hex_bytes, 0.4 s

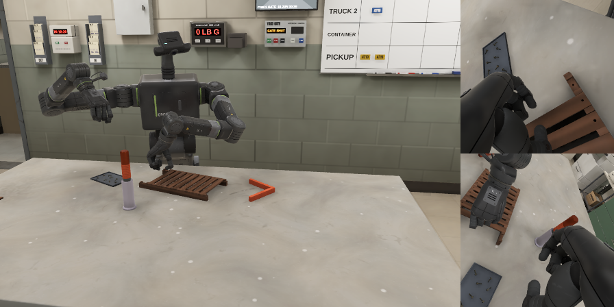R -503 367 1512, 0 100 1, 79 1 -62, 18, tips 17 24 106, 17 70 107, 6 44 74, -10 40 66, -21 39 60. L -283 574 1532, 17 98 -10, 90 -19 -39, 15, tips 17 -26 106, 17 -68 108, 7 -44 74, -10 -40 66, -21 -39 59. Base. Camera 618, 0 31 95, 100 1 0

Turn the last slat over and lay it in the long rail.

76C7E8869800800800CF38008008008008008008008008008008008008008008007FD8907329E68CF6CFD77800800800800800800800800800800800800800800800800800800
